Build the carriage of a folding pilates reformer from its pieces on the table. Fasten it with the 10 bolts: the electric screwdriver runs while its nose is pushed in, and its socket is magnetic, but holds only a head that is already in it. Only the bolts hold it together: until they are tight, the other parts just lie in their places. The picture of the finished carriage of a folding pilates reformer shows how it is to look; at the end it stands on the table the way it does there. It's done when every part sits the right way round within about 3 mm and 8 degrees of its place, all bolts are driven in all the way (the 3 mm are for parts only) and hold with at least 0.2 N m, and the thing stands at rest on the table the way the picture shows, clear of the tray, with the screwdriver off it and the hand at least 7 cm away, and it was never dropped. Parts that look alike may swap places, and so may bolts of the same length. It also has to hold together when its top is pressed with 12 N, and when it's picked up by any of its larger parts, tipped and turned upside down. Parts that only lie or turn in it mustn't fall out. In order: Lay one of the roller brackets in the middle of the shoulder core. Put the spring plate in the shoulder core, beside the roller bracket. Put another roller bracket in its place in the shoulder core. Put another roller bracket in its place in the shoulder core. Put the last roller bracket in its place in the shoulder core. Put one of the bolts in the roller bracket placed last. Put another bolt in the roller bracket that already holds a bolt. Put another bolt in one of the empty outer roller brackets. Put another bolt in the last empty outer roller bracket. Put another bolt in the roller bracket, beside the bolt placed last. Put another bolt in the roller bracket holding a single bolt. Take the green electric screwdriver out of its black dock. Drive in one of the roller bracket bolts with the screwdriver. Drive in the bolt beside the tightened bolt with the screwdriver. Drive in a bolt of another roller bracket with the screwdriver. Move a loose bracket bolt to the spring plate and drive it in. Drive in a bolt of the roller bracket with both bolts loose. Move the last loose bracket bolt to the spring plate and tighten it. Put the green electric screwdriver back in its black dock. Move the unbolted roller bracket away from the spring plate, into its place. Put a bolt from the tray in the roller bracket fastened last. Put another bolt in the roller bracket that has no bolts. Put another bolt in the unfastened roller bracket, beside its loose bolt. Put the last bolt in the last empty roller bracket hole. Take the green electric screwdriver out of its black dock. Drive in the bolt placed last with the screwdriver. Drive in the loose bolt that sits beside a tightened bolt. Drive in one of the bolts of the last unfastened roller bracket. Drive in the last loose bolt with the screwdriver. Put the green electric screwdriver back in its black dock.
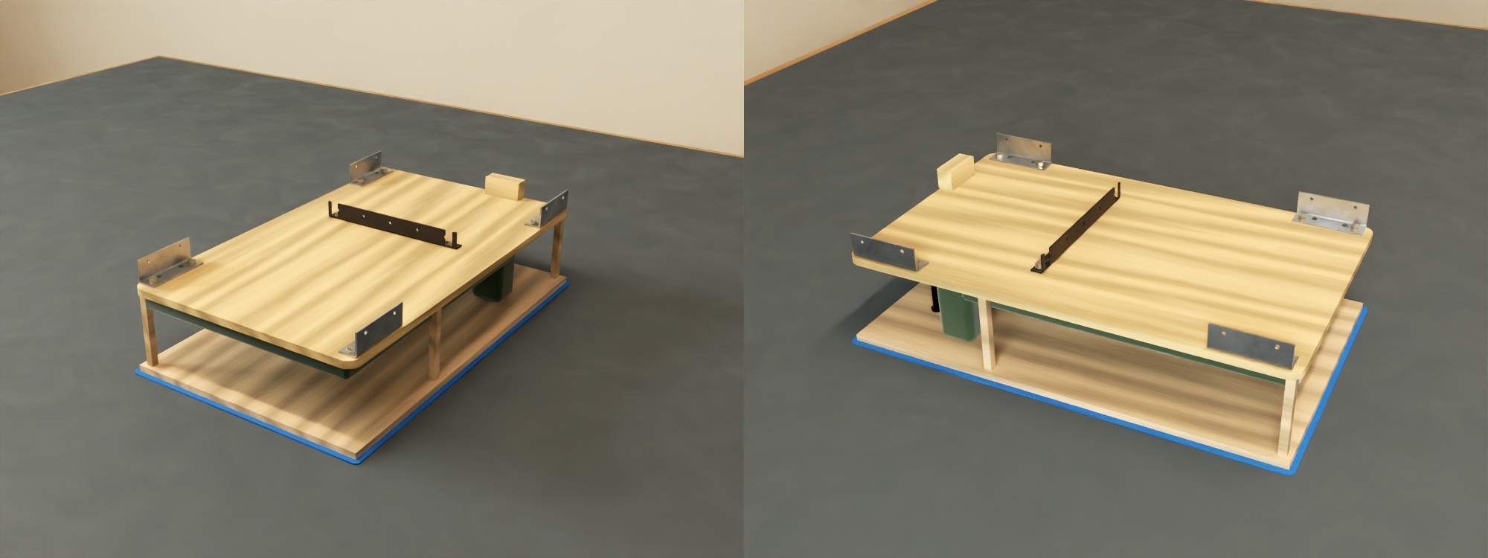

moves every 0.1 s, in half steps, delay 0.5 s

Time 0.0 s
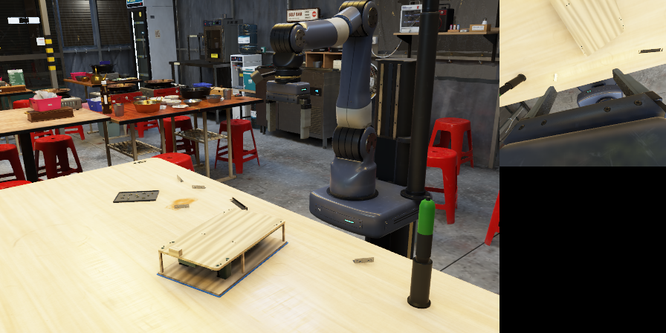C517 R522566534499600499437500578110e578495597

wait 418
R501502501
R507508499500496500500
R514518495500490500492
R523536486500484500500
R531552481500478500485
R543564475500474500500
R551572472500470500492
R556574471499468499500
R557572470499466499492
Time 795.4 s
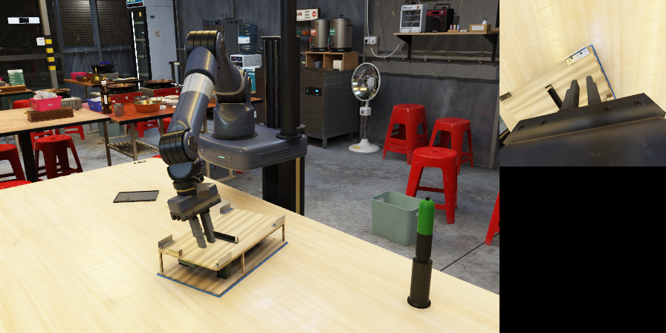C517 R470619494526597497425518436017e468511562

R463496580520548478500
R462494579520550478500
R465498576520550481500
R465500573520550481500
R466496572519550479500
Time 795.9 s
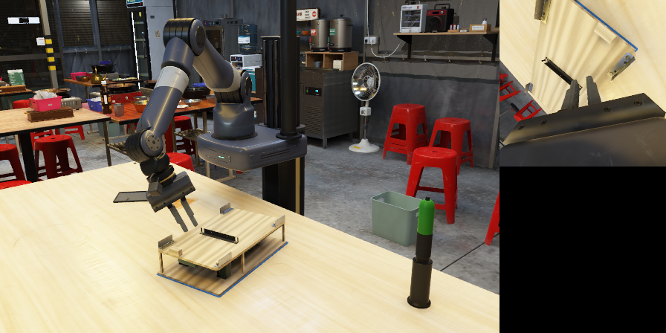C517 R459618514543590500412542477017e456505568

R468492570519550479500
R469494566517550478500
R467498563517550478500
R465500565517550478500
R465496565516550479500
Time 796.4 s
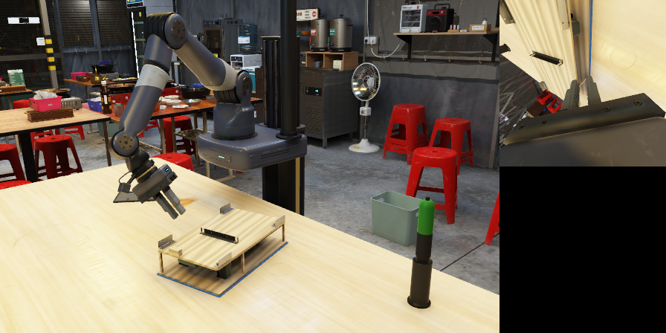C517 R448618537560579489427560532017e439500580

R467494563514550478500
R467494560513550476500
R467498557513550476500
R465500556512552478500
R464498555512552478500
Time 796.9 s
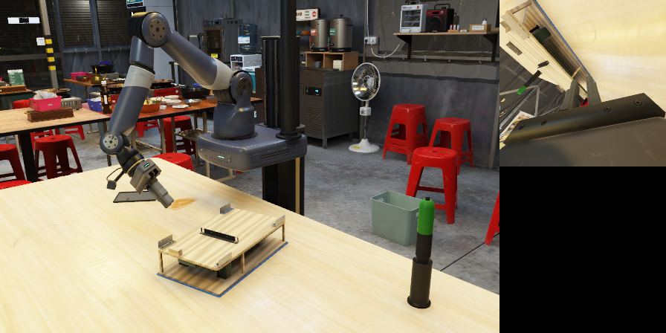C517 R439617554566569470466563570017e425499594

R464494555510550476500
R464494557507550476500
R464498560507552476500
R461500560507552476500
R460500559505552476500
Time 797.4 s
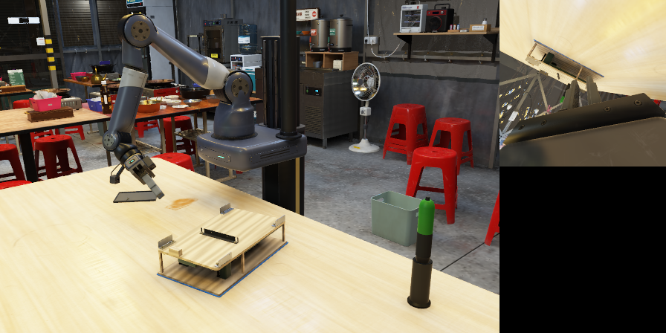C517 R429617570559559445519556581017e413500611

R461500557503552477500
R461500557502552476500
R458500560500552477500
R455498566500552477500
R451498570498554477500
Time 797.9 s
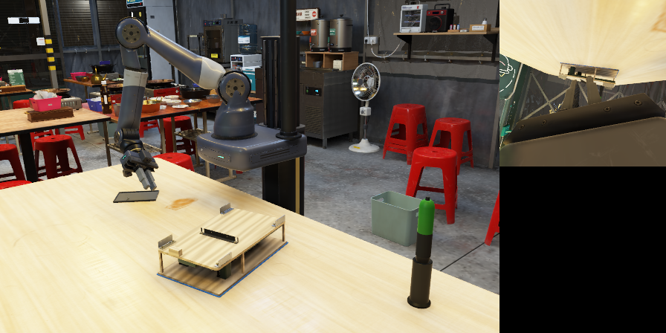C517 R419616585541552426563542565017e407502628

R447502568496554479500
R445504573496554479500
R447502577495554480500
R449506577495550483500
R455512569495544486500
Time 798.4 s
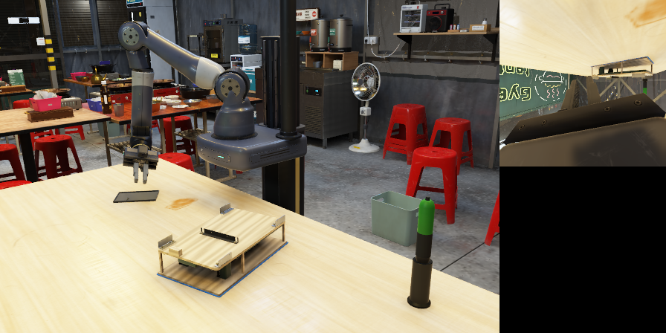C517 R407616602511547412594524524017e404504651

R464526552493534490500
R475542535494524494500
R490554518
R501562507500504500500
R504556501
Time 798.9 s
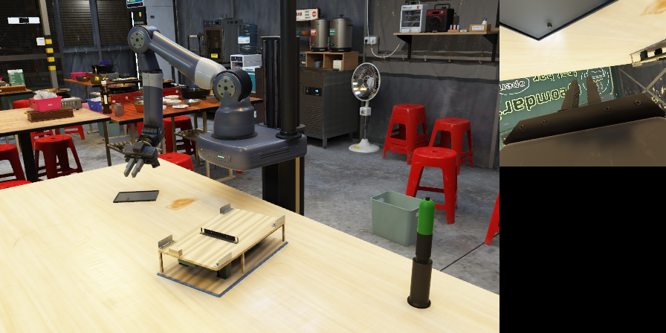C517 R392618625472543414596504471017e407508675

R503546500
R501530499
R501514499
R499506499
hold
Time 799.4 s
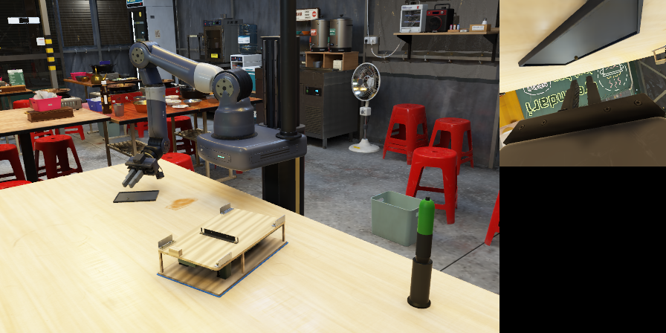C517 R389631630464541416592500461017e405521681

hold
hold
hold
hold
hold
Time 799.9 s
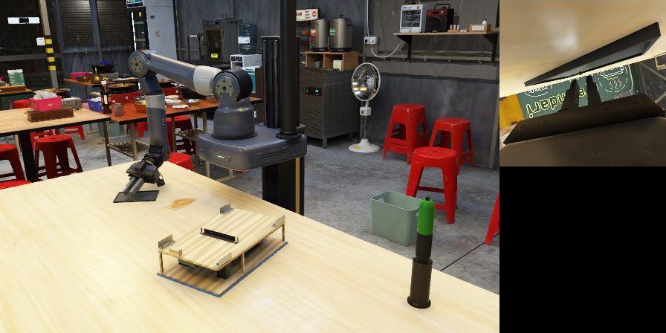C517 R389637630464542416592501461017e403529682

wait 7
R500500500500500500497
R500500497
R499504496
R499506496
R499510496500498500500
R500510494
R500510497500500500503
R501508499
hold
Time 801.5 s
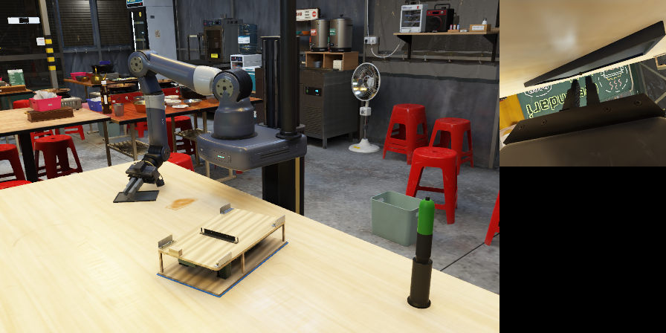C517 R388637629464542417592500461014e403529681

R501504499501500499495
hold
hold
hold
hold
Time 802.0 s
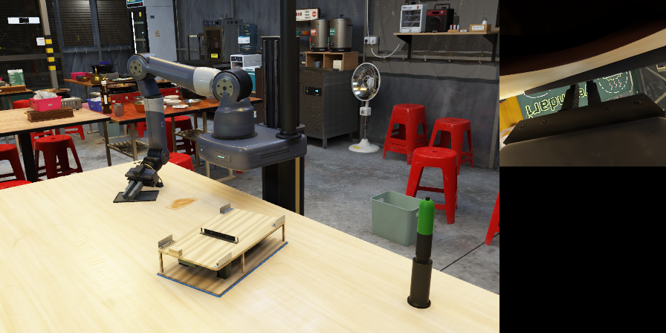C517 R388640628464541416592500461017e402532680

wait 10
R500504497
hold
hold
hold
hold
hold
hold
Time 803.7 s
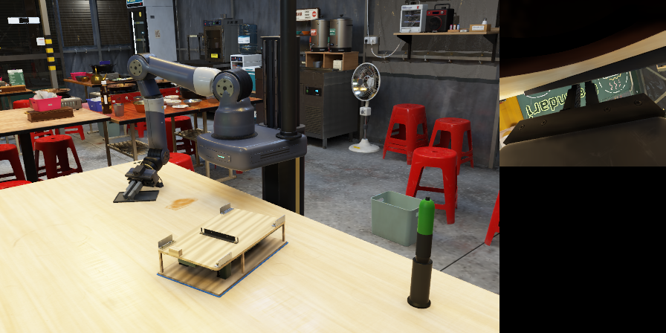C517 R388640628465541416592500461012e402532680

hold
R501504499501500501488
hold
R501504499501500499500
hold
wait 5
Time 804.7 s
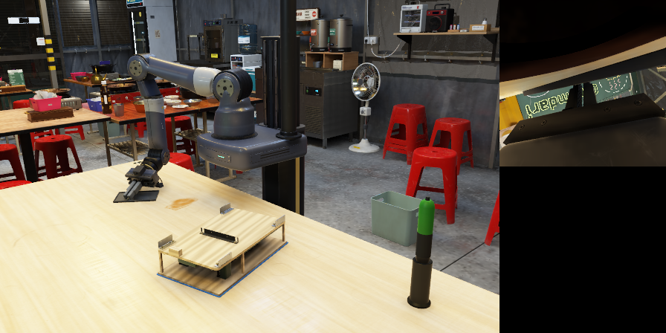C517 R388640628465541416592500461006e402532680

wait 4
R500502500
R501498499
R501492499
R503482500
R509476494500498497500
R520472486500492489500
R537472472500486480500
R554478461503480472500
R570484452506474463500
R579486446509468461500
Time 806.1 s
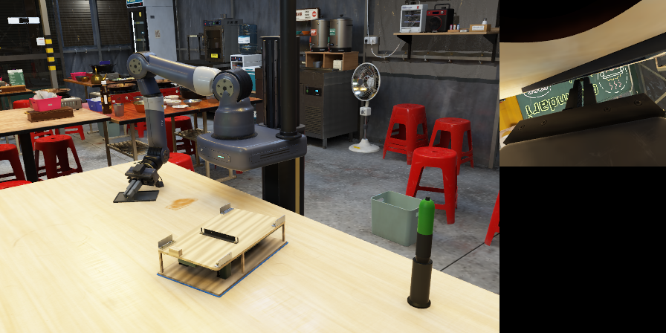C517 R389637628465542416592500461006e402528680

R583486445513464462500
R584486449519460465500
R584486455524458471500
R581488460529458475500
R577488462530456482500
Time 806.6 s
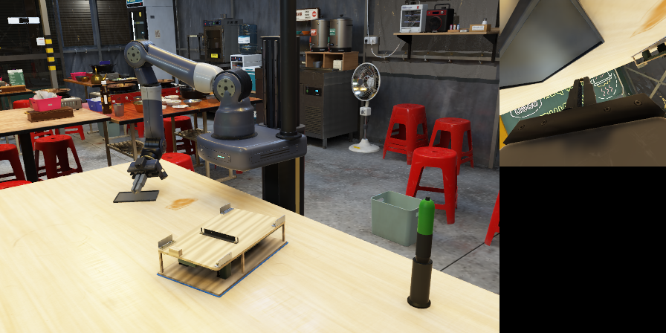C517 R402632618492551414595477477006e401517668

R576488463531456489500
R574486462533454493500
R568486464533454499500
R564486466531454506500
R557488464530456510500
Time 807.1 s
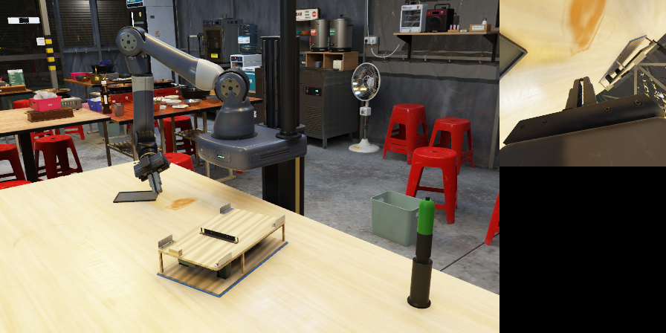C517 R422628606534562430589454502006e402507647

R556488463527454516500
R556486463522454520500
R557484464519456523500
R557484461517456529500
R556484457511456531500
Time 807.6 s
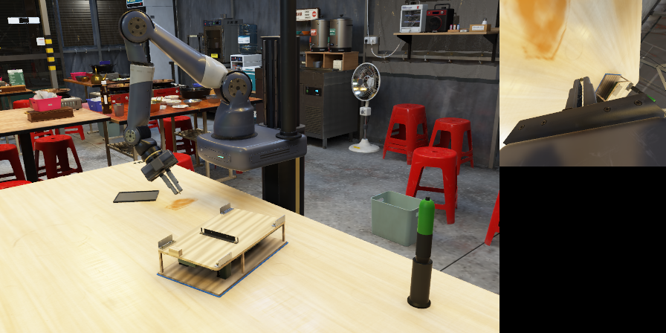C517 R441625596558577472582447523006e414496615

R557482453505458534500
R560480447499460534500
R563478444492462535500
R563480442488466534500
R566486439484472529500
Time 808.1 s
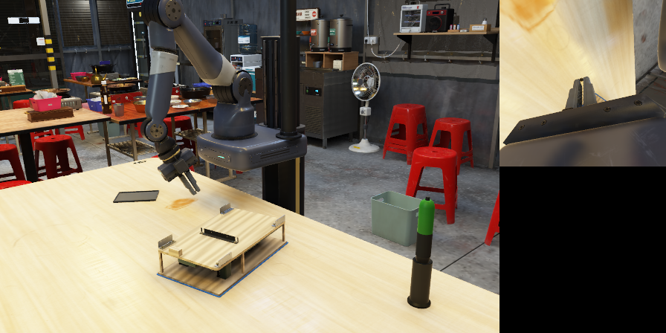C517 R457621584543589513577456547006e442486591

R557494444483480522500
R544500457483486517500
R526506475487490510500
R514512489
R504514499499498501500
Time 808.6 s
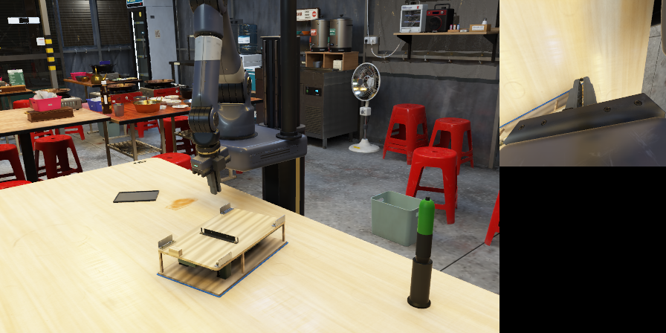C517 R474616569505598520565482574006e475478585

R501510501
R500506503
hold
R499502501
hold
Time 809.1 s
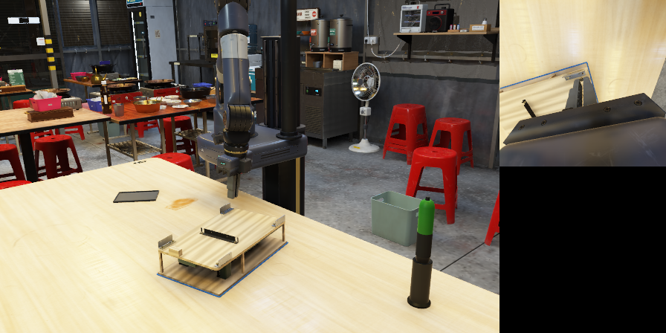C517 R485617558489599508556500583006e488479583

hold
hold
hold
hold
hold
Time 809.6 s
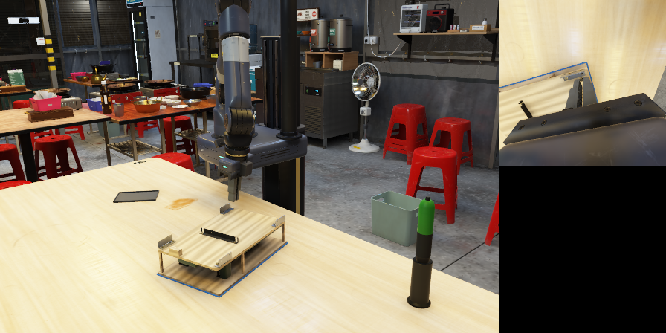C517 R485618558489599507555500583006e489480582

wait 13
R500500503
R500502503
R500504503
R500506503
R499508504
R497508503
R497510503
R497510503501500501500
R497510503
R499508501
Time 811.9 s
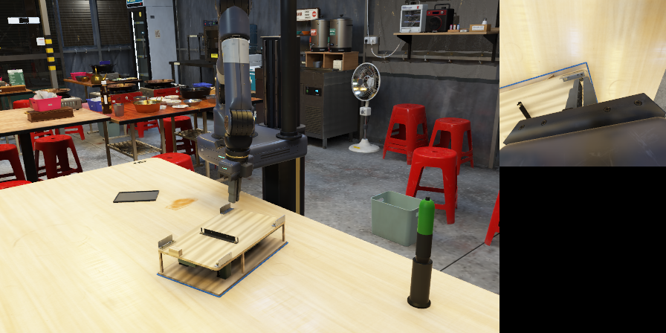C517 R485620559489599507555500583006e489482581

R500508500
R501508501
R500508503
R499506501
R499498501
